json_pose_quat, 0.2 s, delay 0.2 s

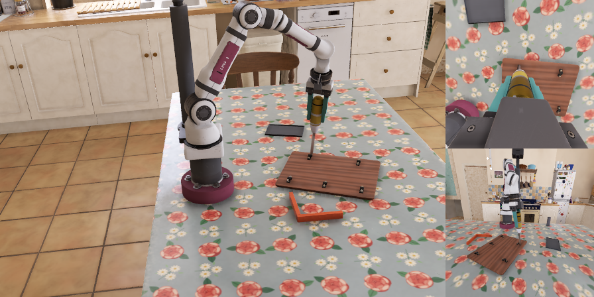R 382 139 168, -4 14 -99, 91 -40 -10, 36. Camera 45 -1306 819, 1 89 -46, 100 -4 -7
{"arm": {"position": [0.382, 0.139, 0.168], "rotation": [0.072, -0.837, -0.542, -0.021], "gripper": 0.036}}

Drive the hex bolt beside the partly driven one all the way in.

{"arm": {"position": [0.388, 0.131, 0.167], "rotation": [0.108, -0.834, -0.541, -0.017], "gripper": 0.026}}
